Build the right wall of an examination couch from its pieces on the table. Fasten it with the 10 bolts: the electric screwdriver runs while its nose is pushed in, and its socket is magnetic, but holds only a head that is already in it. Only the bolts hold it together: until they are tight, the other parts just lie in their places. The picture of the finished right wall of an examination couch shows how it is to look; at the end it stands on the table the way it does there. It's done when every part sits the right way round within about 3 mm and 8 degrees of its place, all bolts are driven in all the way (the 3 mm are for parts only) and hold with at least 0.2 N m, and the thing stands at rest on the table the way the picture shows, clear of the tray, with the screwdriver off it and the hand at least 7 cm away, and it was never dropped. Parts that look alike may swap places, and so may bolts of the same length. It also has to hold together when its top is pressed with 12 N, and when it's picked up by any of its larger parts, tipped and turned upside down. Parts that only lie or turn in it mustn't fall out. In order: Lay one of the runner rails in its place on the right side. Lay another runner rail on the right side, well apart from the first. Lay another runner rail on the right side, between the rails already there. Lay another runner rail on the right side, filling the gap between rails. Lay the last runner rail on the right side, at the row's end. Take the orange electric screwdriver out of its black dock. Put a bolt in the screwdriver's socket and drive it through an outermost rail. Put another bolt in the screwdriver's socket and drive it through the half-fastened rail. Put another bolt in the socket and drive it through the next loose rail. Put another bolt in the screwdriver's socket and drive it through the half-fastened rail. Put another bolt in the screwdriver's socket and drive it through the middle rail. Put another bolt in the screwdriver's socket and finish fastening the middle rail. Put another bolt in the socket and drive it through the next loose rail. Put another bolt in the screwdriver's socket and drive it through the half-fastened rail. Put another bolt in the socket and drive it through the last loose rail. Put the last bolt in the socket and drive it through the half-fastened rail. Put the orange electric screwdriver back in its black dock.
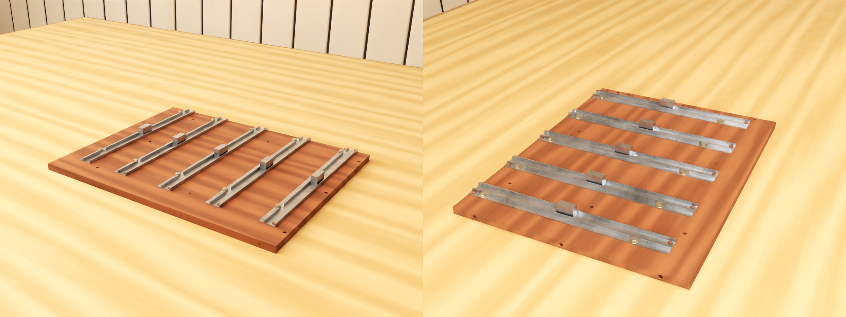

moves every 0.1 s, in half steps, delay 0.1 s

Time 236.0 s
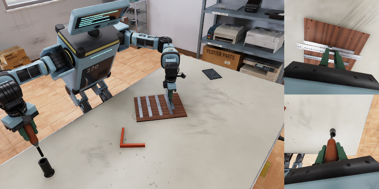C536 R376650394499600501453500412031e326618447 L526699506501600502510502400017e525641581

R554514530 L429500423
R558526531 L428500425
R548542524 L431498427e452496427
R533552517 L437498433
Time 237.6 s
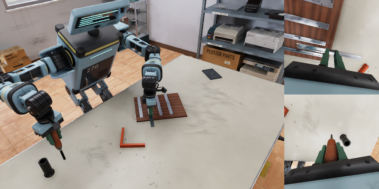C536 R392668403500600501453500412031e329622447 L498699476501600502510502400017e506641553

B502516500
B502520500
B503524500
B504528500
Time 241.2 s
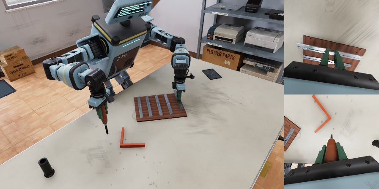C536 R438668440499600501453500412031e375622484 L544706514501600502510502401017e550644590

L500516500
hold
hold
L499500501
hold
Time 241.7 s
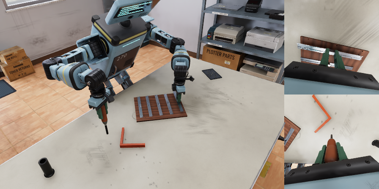C536 R438668440499600501453500412031e375622484 L544707514501600502510502401017e550645590

hold
hold
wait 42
L500502500499502501500
L503508500
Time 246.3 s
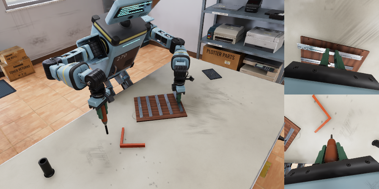C536 R438668440499600501453500412031e375622484 L544707514500600501509501400017e550646590

L503514500
L503512500
L500510500
L500508500
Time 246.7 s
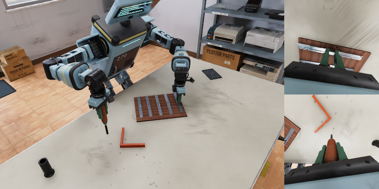C536 R438668440499600501453500412031e375622484 L544710514500600501509501400017e550647590

L500506500
L500508500
hold
hold
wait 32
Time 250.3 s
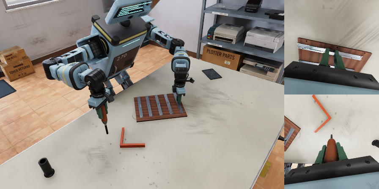C536 R438668440499600501453500412031e375622484 L544710514500600501509501400017e549647590

L500504500
L500502500
L500502500499498499500
L499504499
L499508499
L500510500
L500508500
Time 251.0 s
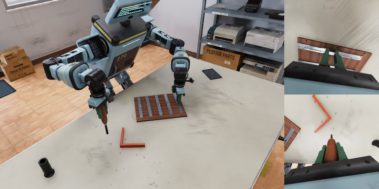C536 R438668440499600501453500412031e375622484 L544711514501600501510501400017e549648590

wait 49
R503492503 L500506500
R507480504 L500502500
R521474516 L500500500500500503515
R537476533503500500500 L500500500500500503513
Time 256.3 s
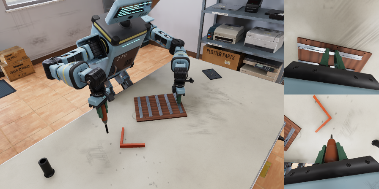C536 R439666441499600501453500412031e376621483 L544711514501600501510501400017e550648591

R551482551506500500500 L500500500500500500500
R564488566508500500500 L500498500
R573492571510500498500e538482488 L500490500
R578494572510498498500 L500480500
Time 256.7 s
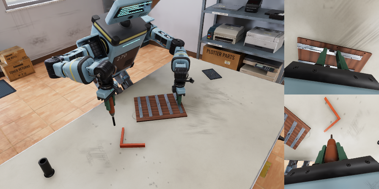C536 R451663453500600505453504412031e382618481 L544710514500600501510501401030e550647591

R578496572510498498500 L499474501500500500479
R576502571508500500500e552486490 L502470504
R576500571507500498500 L514464515
R578498572508500497500 L529468534500498500500e540482533
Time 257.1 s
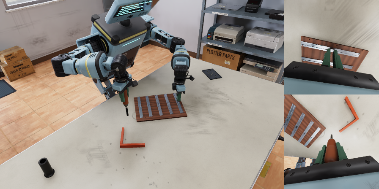C536 R468663469500599512453510412031e394615479 L544704514500600501510501400008e552645592

R576494574508500497500 L545472554
R573496574510500498500e565484497 L558482571500498500500
R575498572510498498500 L565488577500496500500
R576498571508500500500 L565492580501496501500
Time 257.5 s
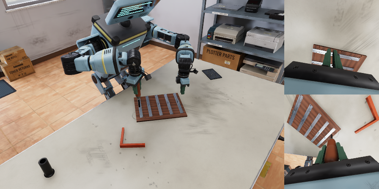C536 R487662487502598519454518413031e408612478 L557698529501600500512500401008e565641606

R575500572508500500500e573490506 L564498582501496501500
R575496572508500497500 L567496581
R575496572508500497500 L567498581501498501500e533494580
R576496571510500498500 L568498580501496501500
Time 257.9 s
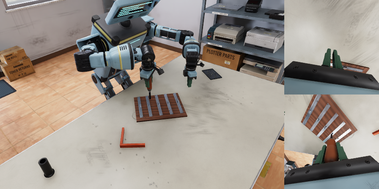C536 R501662501503597524454523414031e425610480 L570698545500600501514501401008e573641625

R576500571510500498500 L568500580
R575500570508498497500e576500526 L567500581500496500500
R575498570507498498500 L567496581500496500500e514490577
R575496572507500498500 L568496583501496501500
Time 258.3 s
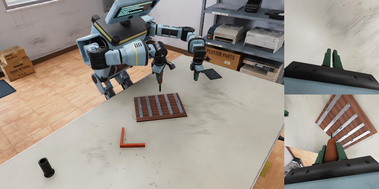C536 R520662519503595531455529416031e442610486 L586698565500600501517501401008e578641642

R576496574508500497500 L568496580500496500500
R573504571510500498500 L567504581
R573500568510500498500 L567496579500498500500
R571500564508500497500e568510550 L561496576500496500500
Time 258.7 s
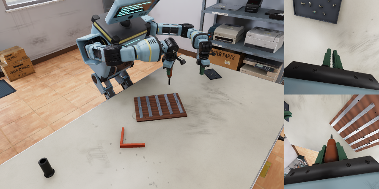C536 R537662535504593538456535418031e459613495 L601697583499600501519501402008e578639657

R564502557508500497500 L555498568501496499500e498490544
R554504551507500498500 L547498558
R539506538507500498500 L538494542500498500500
R524518524506500500500 L526502534
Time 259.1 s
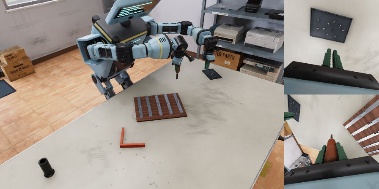C536 R548663545505591542456540419031e470615504 L611696595500600501521501402008e577638665

R513512512 L517498520500498500500
R503506505501500499500 L506500508
hold
L500500500
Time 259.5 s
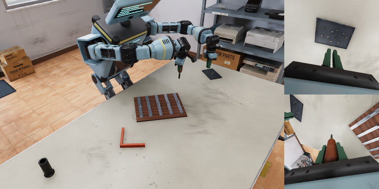C536 R550665548506590544456542420031e471617505 L614696598499600501522501403008e577638666

hold
hold
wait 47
L500500500500498500500
L507506501500486500500
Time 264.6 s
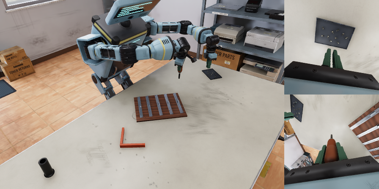C536 R550665548506590544456542420031e471617505 L614696598499600501524501403008e577638666

L517516502500470500500
L527528506501454499500
L534534507501442499500
L534538507500440500500e500510482
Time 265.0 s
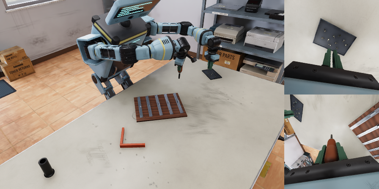C536 R550665548506590544456542420031e471617505 L619702599499600502553502415008e577641664

L530538505500444500500
L519532503501456499500
L506528503501468499500
L503514500499482499500
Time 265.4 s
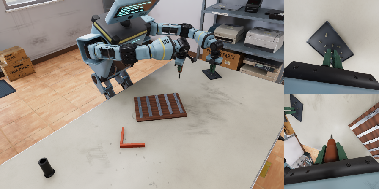C536 R550665548506590544456542420031e471617505 L623710600499600502580502440008e577643660

hold
hold
hold
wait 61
L500498500500492500500
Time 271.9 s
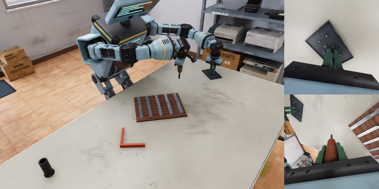C536 R550665548506590544456542420031e471617505 L624710600499600501580501440008e577643661

L500492500500476500500
L500486497500458500500
L501480493500444500500
L502482486500436500500e503490484
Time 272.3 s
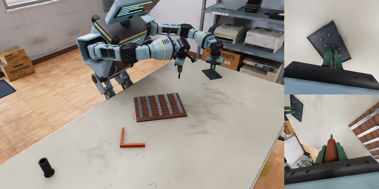C536 R550665548506590544456542420031e471617505 L624707600499600501594501466008e577643660

L503492476501432501500
L503502473501432501500
L502514480500438500500
L502516489501448499500
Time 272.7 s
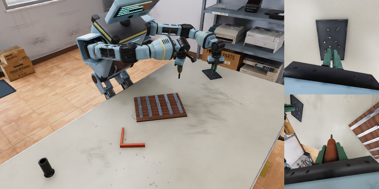C536 R550665548506590544456542420031e471617506 L624706595498600501599502510008e577643655

L501514496500458500500
L499510499500472500500
L500506500500488500500
hold
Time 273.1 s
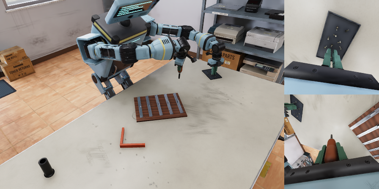C536 R550665548506590544456542420031e471617506 L624709594498600501593502537008e577645653

hold
hold
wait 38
L499500501
L496502504499500499500
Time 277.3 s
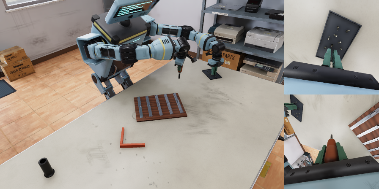C536 R550665548506590544456542420031e471617506 L624709594498600501593502536008e577645654

L493504507
L495504506499502499500
L499508504
L499512501
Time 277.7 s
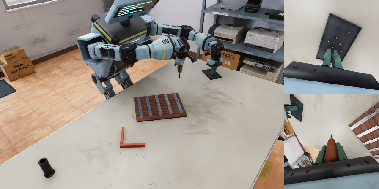C536 R550665548506590544456542420031e471617506 L624711595499600500593501536008e577645656

L500512500
L500508500
L500508500
L500508500
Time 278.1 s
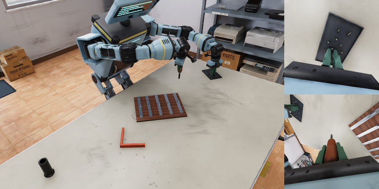C536 R550665548506590544456542420031e471617506 L624713595499600500593501536008e577646656

L500500500
hold
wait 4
L500500500500500500497
hold
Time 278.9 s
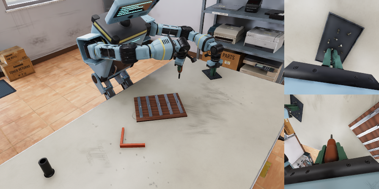C536 R550665548506590544456542420031e471617506 L624713595499600500593501536004e577646656

L500502500
hold
hold
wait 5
L500502500500500500505
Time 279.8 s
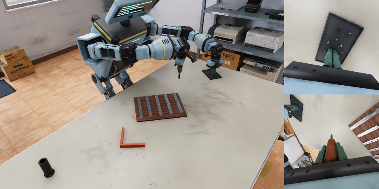C536 R550665548506590544456542420031e471617506 L624713595499600500593501536002e577646656

hold
hold
hold
L500502500500500500495
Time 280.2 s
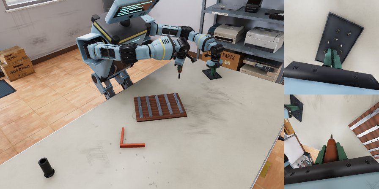C536 R550665548506590544456542420031e471617506 L624713595499600500593501536005e577646656

hold
hold
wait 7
L500496500
L500486500
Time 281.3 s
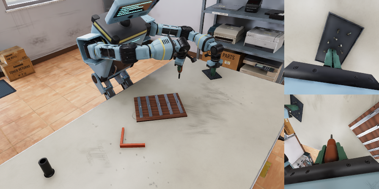C536 R550665548506590544456542420031e471617506 L624713595499600500593501536002e577646656

L496478499499492501500
L487478494495476506500
L474482487488458511500
L455486481484444515500
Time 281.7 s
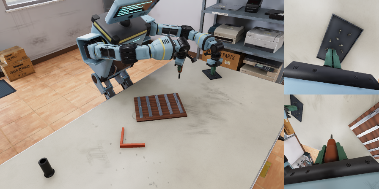C536 R550665548506590544456542420031e471617505 L621708594495600495586507551002e577645658

L441488476481436518500
L425490470483434522500
L416490468484434526500e492502541
L413492465485436529500
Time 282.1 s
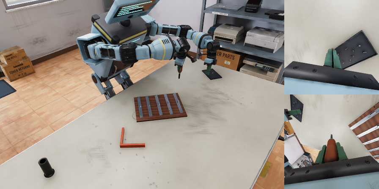C536 R550665548506590544456542420031e471617506 L605706588487597478549525583002e575646667

L413492465486436530500
L413492465489436533500
L415492466491438537500
L416492465491440540500e494504522
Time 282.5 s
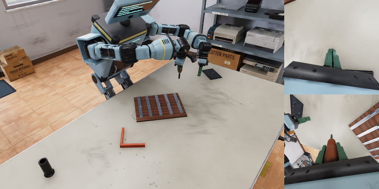C536 R550665548506590544456542420031e471617506 L588704581480591464504538592002e573648674

L416494465492442541500
L416494468494442543500
L416492468495444547500
L420492469497446548500
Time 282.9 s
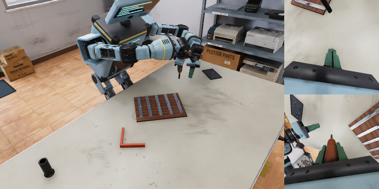C536 R550665548506590544456542420031e471617505 L568703573471579447447533578002e572650677

L429492471498450550500
L439494475500456548500
L451494480499462543500
L464496486500472533500
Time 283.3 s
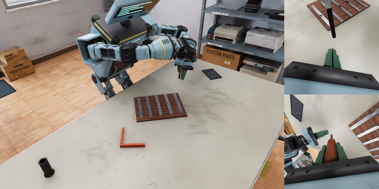C536 R550665548506590544456542420031e471617505 L555701567466569436418512557002e571653678

L477498493501482523500
L490498496501492511500
L499500499
hold
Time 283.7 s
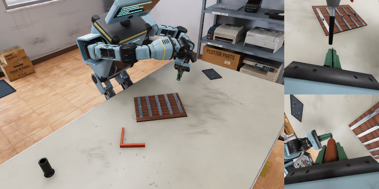C536 R550665548506590544456542420031e471617505 L551701566464565433412499547002e570654679

hold
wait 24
R496506504
R493514510
R495516512
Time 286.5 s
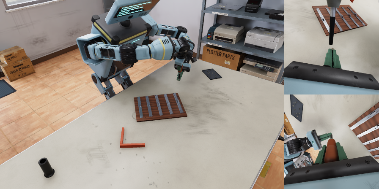C536 R550666548506590544456542420031e471618505 L551701566464565433412500547002e570654679

R498512509
R497506506 L500498500
R496502504
R489500506497502495500
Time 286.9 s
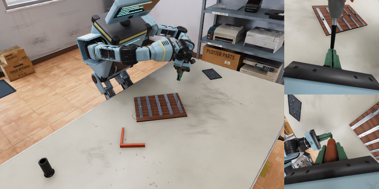C536 R549668550506590544456542420031e471618504 L551701566464565433412500547002e570654679

R481498510492506488500
R481498510490496481500
R481500507489478474500e475484480
R488502505486450468500 Le500492500
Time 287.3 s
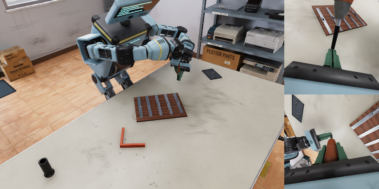C536 R545668552516591539463542417031e464615499 L551701566464565433412500547002e571655679

R496500504481424464500 L499498501
R503496500480412463500
R501506501480410466500
R501498499481414464500
